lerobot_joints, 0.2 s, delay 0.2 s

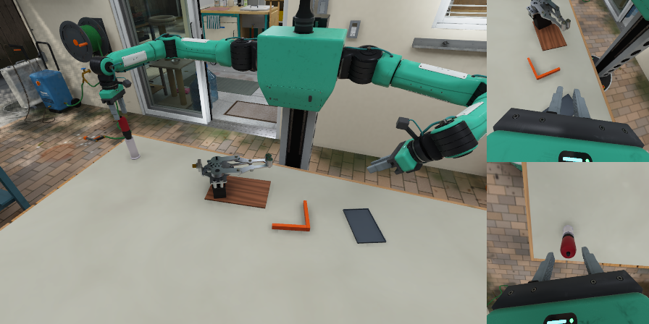R joints 87 96 -85 90 -88 92 69, 414 -708 998, 0 2 -100, 97 26 0, 56. L joints 72 75 -72 106 -53 84 -81, 471 327 1017, -23 -63 -74, -94 35 0, 21. Torso joints 634. Base. Camera 1177 195 1510, -73 -31 -61, -37 93 -3
{"right_j1.pos": 86.9, "right_j2.pos": 96.3, "right_j3.pos": -85.3, "right_j4.pos": 89.7, "right_j5.pos": -88.4, "right_j6.pos": 91.5, "right_j7.pos": 68.6, "right_grip.pos": 51, "left_j1.pos": 72.0, "left_j2.pos": 74.7, "left_j3.pos": -72.0, "left_j4.pos": 106.4, "left_j5.pos": -52.9, "left_j6.pos": 84.5, "left_j7.pos": -81.0, "left_grip.pos": 19, "t1.pos": 633.8, "forward.pos": 0.0, "left.pos": 0.0, "turn_left.pos": 0.0}

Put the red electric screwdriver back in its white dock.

{"right_j1.pos": 87.9, "right_j2.pos": 96.0, "right_j3.pos": -82.4, "right_j4.pos": 89.4, "right_j5.pos": -88.5, "right_j6.pos": 95.6, "right_j7.pos": 68.6, "right_grip.pos": 51, "left_j1.pos": 72.0, "left_j2.pos": 74.7, "left_j3.pos": -72.0, "left_j4.pos": 106.4, "left_j5.pos": -52.9, "left_j6.pos": 84.5, "left_j7.pos": -81.0, "left_grip.pos": 19, "t1.pos": 633.8, "forward.pos": 0.0, "left.pos": 0.0, "turn_left.pos": 0.0}
